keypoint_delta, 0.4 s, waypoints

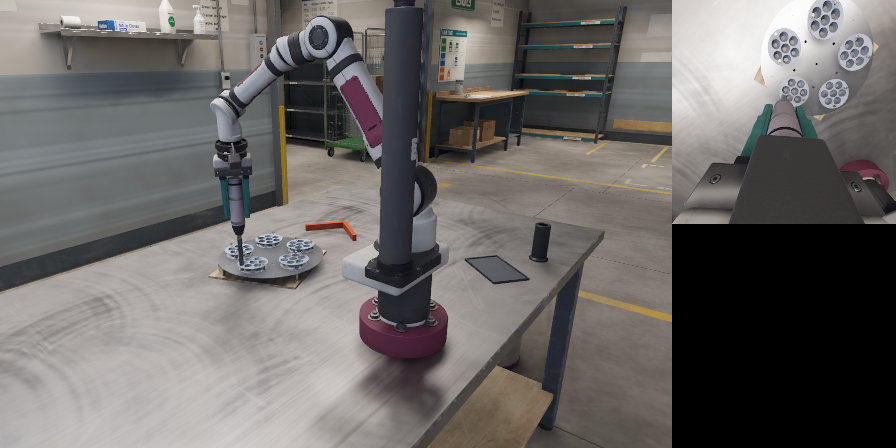R -231 337 1051, -2 99 13, 98 0 17, 33. Camera 510, 0 33 94, 100 1 0

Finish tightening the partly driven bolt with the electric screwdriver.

R500502500532500506469501494
